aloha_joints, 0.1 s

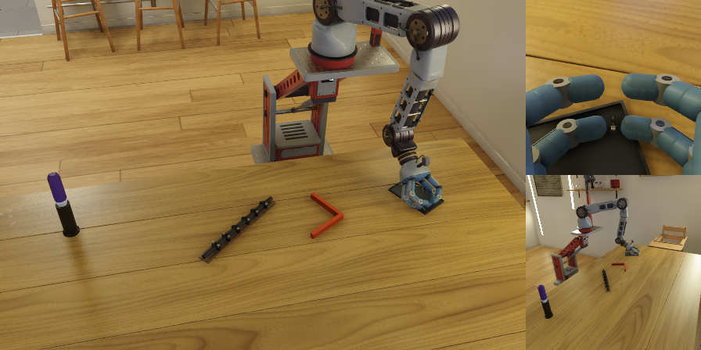R joints -17 74 118 9 -71 87, 783 139 24, 85 11 -52, 18 -98 8, 11, tips 18 -14 130, 18 14 131, -18 13 130, -18 -14 131. Torso joints 531. Base. Camera 1802 -615 1125, -75 17 -64, 22 98 1
[-0.302, 1.290, 2.066, 0.155, -1.236, 1.511, 0.09, 0.018, -0.014, 0.130, 0.018, 0.014, 0.131, -0.018, 0.013, 0.130, -0.018, -0.014, 0.131, 0.531, 0.000, 0.000, 0.000]

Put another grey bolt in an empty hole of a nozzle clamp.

[-0.303, 1.289, 2.067, 0.156, -1.234, 1.513, 0.09, 0.018, -0.013, 0.130, 0.018, 0.014, 0.130, -0.018, 0.014, 0.130, -0.018, -0.013, 0.131, 0.531, 0.000, 0.000, 0.000]
